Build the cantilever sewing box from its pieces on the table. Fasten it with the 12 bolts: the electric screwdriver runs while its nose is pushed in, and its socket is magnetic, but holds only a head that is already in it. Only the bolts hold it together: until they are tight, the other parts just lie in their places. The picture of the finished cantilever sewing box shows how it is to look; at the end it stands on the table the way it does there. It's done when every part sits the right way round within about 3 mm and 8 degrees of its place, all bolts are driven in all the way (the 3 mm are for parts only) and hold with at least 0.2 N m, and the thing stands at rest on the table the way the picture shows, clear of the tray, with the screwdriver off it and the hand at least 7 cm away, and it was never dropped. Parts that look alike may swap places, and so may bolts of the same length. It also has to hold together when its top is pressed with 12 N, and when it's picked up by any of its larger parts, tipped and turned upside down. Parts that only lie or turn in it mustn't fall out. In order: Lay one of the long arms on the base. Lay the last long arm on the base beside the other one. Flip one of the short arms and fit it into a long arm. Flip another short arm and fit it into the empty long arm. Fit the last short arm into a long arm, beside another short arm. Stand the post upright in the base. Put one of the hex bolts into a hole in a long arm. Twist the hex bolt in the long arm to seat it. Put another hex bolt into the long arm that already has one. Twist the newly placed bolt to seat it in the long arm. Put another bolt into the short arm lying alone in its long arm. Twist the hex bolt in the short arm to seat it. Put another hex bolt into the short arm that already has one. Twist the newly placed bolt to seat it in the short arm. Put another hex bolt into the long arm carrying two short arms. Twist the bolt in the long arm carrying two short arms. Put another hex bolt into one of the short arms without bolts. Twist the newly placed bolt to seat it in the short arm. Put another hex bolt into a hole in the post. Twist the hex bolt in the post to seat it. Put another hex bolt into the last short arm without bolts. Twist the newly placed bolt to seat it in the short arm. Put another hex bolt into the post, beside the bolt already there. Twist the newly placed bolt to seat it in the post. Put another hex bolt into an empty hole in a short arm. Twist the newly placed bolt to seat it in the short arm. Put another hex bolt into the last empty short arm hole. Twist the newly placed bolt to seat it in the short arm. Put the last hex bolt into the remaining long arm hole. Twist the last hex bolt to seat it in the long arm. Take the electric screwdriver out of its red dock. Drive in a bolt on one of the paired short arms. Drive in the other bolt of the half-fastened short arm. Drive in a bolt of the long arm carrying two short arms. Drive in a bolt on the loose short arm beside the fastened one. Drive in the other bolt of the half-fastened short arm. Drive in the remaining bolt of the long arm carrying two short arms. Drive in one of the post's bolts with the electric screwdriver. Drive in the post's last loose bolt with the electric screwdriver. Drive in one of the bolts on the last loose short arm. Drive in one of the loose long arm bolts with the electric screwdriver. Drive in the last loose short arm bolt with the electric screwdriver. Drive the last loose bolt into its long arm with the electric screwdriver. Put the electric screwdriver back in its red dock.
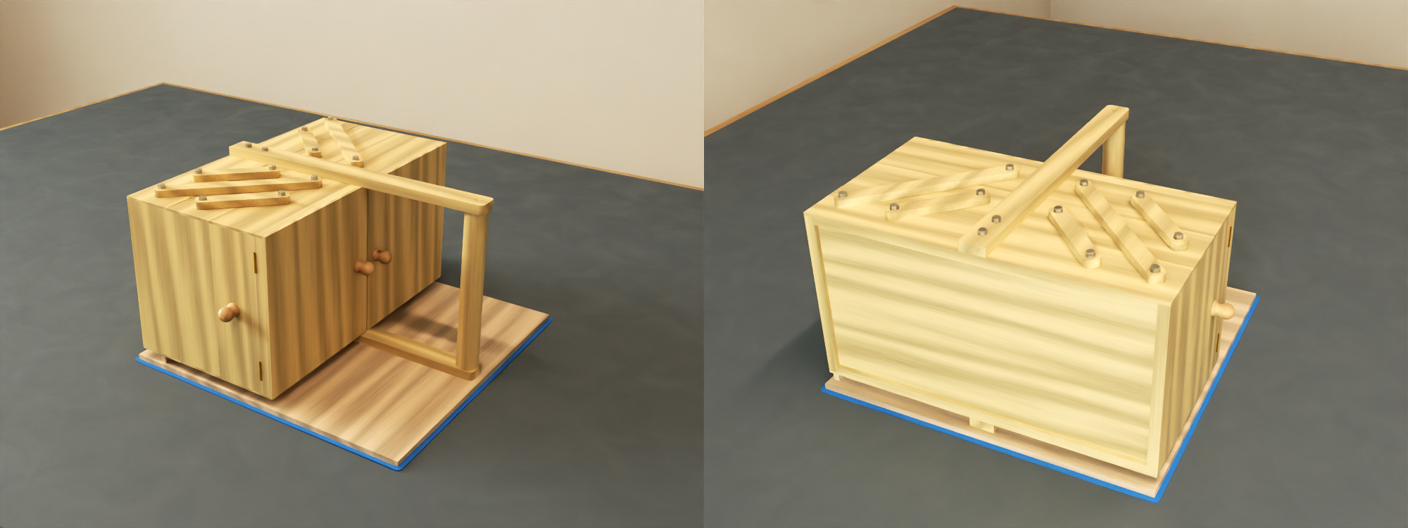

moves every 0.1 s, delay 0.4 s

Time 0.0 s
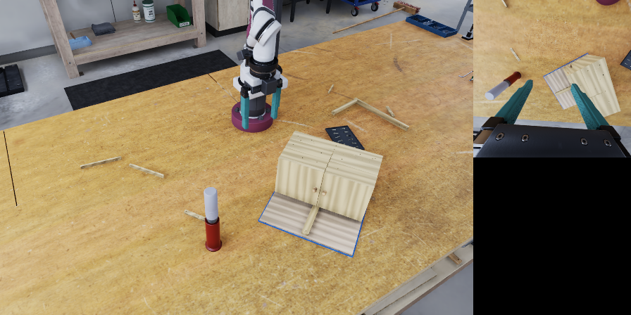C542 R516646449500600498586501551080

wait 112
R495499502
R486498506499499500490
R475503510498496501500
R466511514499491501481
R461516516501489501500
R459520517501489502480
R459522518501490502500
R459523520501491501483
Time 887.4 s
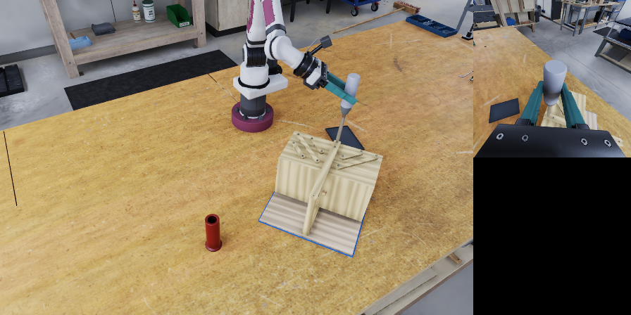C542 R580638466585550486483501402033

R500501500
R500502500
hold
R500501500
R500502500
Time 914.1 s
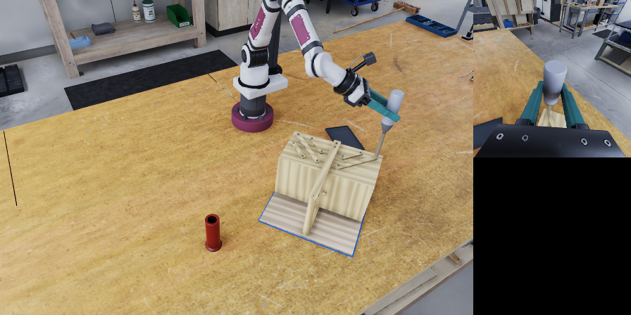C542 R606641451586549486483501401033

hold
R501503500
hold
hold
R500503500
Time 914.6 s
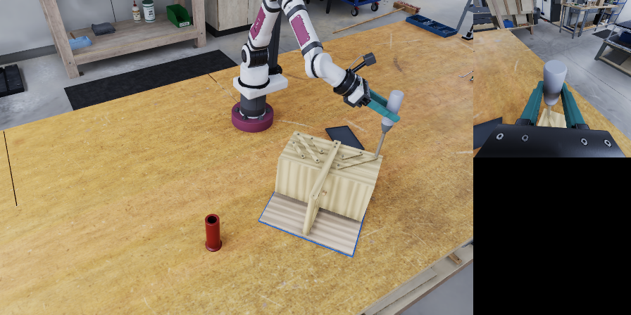C542 R606641451586549486483501401033

hold
R501504500
hold
hold
R500503500
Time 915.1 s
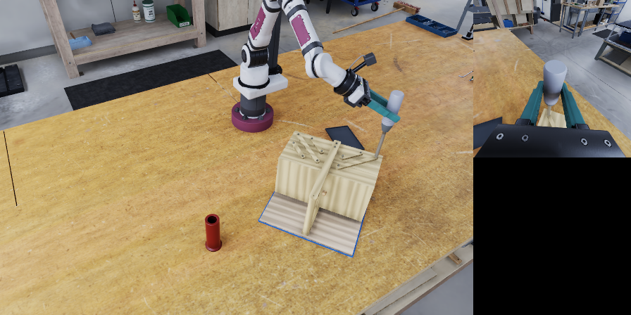C542 R606642451586549486483501401033

hold
hold
hold
hold
R501504500
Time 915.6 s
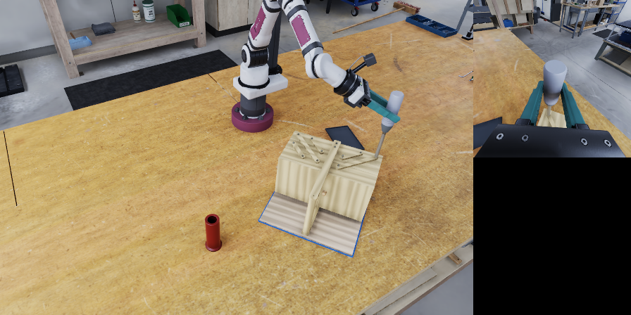C542 R606642452586549485483501401033

hold
R500503500
R500503500
hold
hold
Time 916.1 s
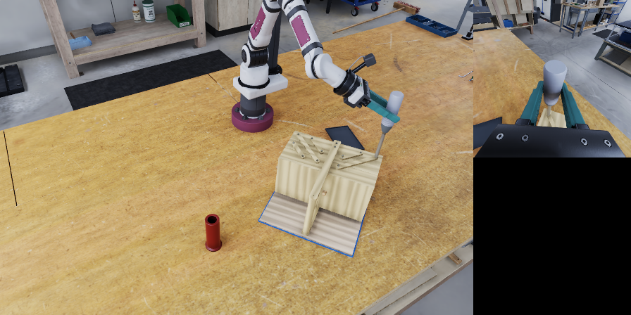C542 R606642452586549485483501401033

R501504500
hold
hold
hold
hold
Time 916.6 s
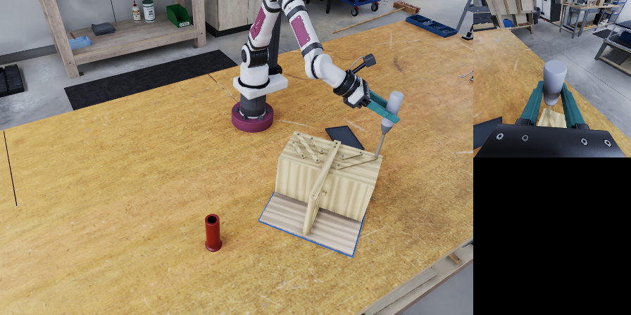C542 R606642452586549485483501401033

R500504500
hold
hold
hold
hold
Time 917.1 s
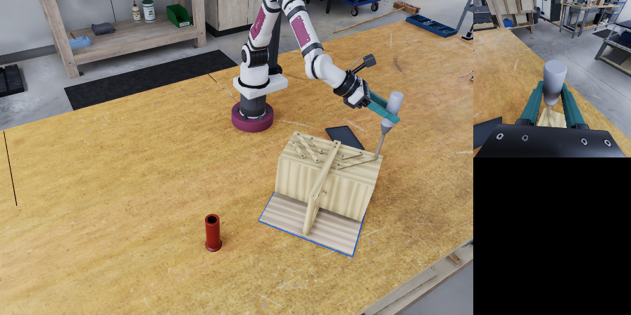C542 R606642452586549485483501401033

R501504500
hold
R500505500
hold
hold
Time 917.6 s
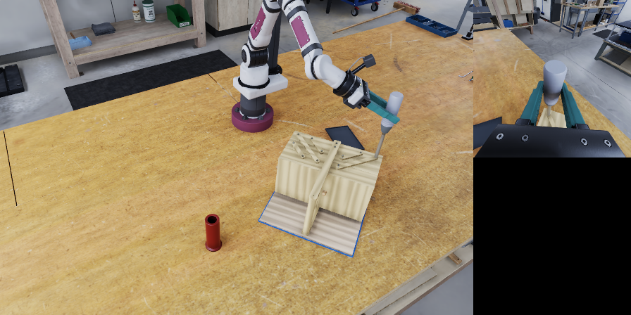C542 R606643451586549485483501401033

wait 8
R501504500
R500498500
R499491499
R492487499
R483482499
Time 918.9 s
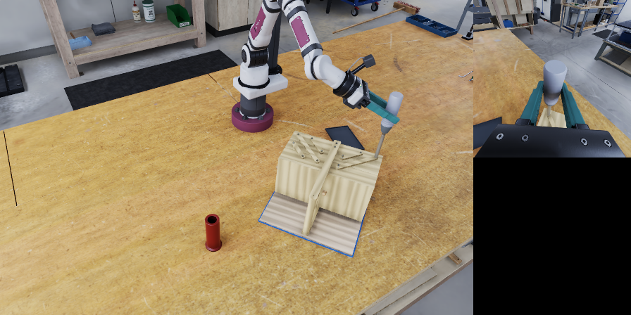C542 R606643451586549485483501401033

R474488498
R469495498
R466498498
R466500499
R473500499
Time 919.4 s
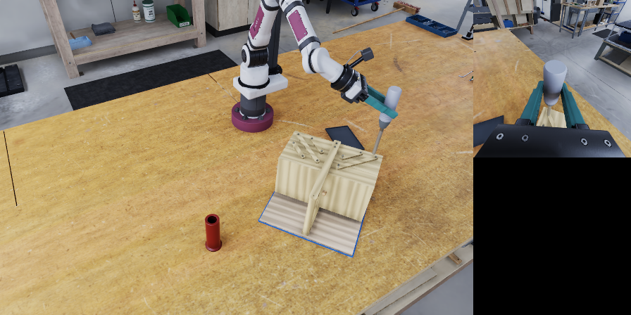C542 R603638451586549486483501401033

R482500499500500499500
R490500500
hold
hold
hold
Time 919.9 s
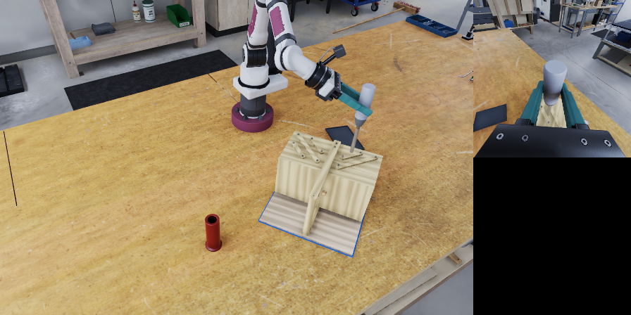C542 R585636450586549485483501402033

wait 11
R498501500
R495503500501500501500
R495504500
R497504500
R499504500
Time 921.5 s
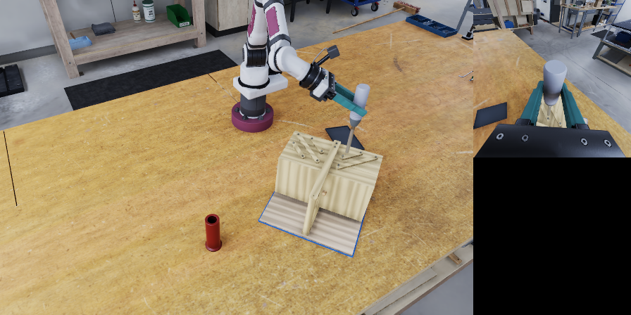C542 R583636450586548485483501402033

R500502500
R500501500
R500501500
R500501500
R500501500
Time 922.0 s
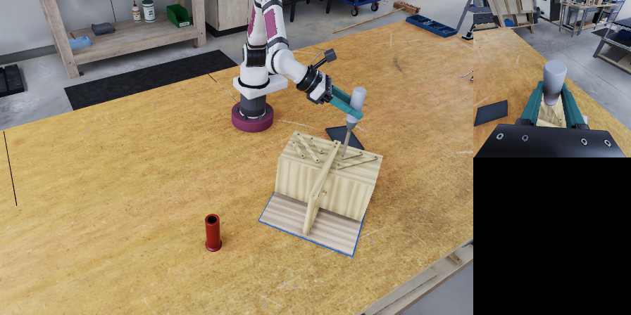C542 R581639450586549486483502402033

R500501500
R500501500
R500501500
R500502500
hold
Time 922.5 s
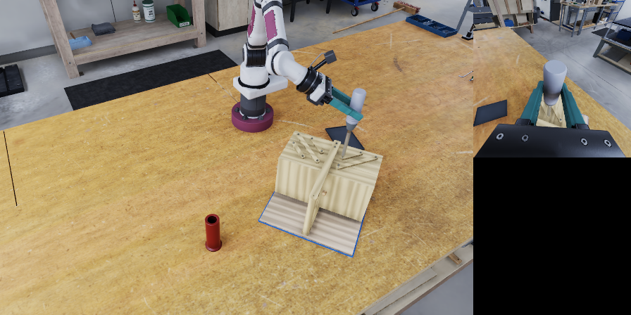C542 R581640450586549486483502402033

R500502500
R500503500
hold
R500503500
hold
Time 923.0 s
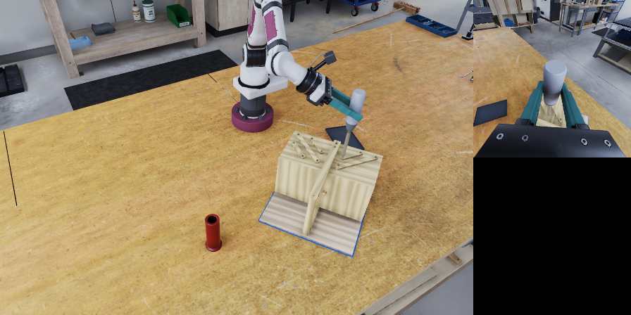C542 R581640450586549486483502402033

R500503500
hold
hold
R500503500
hold
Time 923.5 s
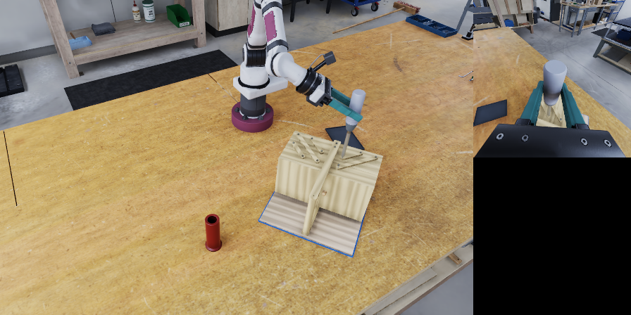C542 R581640450586549486483502402033

hold
hold
R501503500
hold
hold
